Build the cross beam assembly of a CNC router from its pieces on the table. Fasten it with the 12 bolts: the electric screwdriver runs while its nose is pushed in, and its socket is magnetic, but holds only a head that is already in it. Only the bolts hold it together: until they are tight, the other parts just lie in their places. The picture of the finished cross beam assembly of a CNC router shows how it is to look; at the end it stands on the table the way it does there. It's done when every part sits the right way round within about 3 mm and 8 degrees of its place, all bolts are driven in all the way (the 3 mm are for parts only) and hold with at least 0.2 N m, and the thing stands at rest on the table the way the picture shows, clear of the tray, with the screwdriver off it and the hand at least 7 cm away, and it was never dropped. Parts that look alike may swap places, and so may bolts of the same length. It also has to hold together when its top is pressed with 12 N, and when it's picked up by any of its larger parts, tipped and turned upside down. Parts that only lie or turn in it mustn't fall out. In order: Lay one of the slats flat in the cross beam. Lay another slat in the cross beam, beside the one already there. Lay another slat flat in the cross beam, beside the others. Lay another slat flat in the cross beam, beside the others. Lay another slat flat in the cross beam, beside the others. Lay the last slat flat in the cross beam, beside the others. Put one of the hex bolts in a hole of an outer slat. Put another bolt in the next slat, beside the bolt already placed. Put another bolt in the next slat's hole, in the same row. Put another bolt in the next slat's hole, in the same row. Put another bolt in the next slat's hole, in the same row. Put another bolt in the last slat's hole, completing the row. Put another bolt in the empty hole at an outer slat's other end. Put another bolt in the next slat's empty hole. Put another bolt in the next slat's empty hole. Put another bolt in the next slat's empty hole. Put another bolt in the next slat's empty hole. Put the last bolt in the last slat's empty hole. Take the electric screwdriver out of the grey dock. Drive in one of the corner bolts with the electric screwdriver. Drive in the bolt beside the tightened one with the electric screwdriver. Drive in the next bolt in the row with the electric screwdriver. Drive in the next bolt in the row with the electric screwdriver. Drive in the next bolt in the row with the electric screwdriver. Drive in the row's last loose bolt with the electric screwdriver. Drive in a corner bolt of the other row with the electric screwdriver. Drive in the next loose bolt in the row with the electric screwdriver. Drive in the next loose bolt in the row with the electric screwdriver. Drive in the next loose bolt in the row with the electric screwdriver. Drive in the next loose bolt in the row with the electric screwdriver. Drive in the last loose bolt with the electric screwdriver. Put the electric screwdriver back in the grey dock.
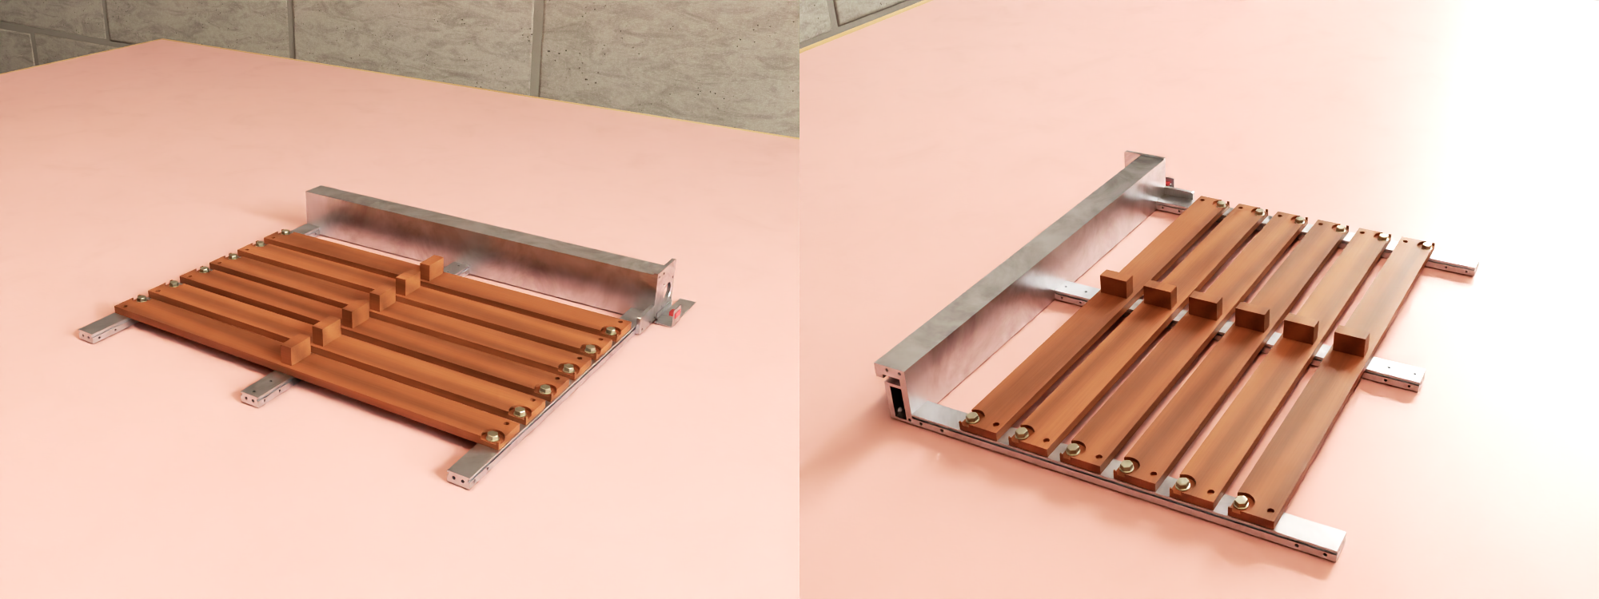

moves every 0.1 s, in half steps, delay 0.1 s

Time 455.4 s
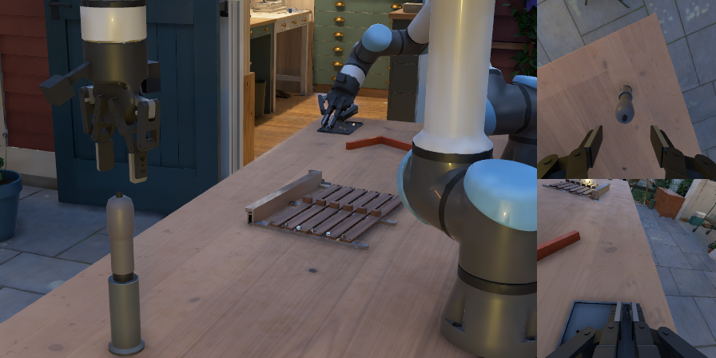C517 R546624785458562434410481540011 L456568476500600500429500570062

R501500497
hold
hold
hold
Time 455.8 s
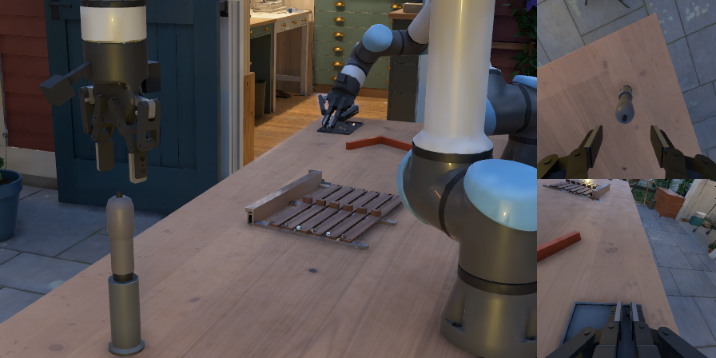C517 R547624784458562434410482540011 L456568476500600500429500570062

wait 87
R501498502496496495500
R499498503490494489500
R499498503488494488500
R499496503488492488500
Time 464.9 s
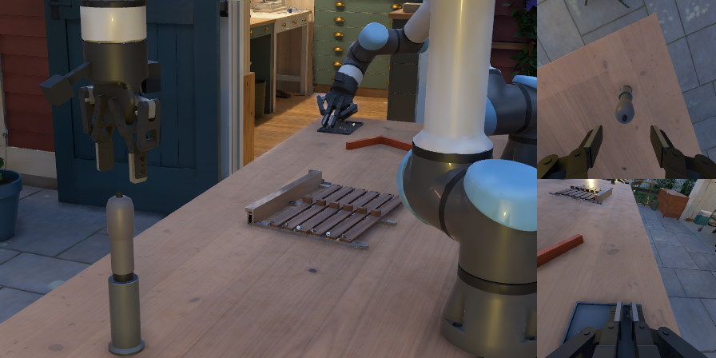C517 R547623785463561430408488538010 L456568476500600500429500570062

R500496504488492488500
R500498504488492488500
R499502503491496491500
R497504499
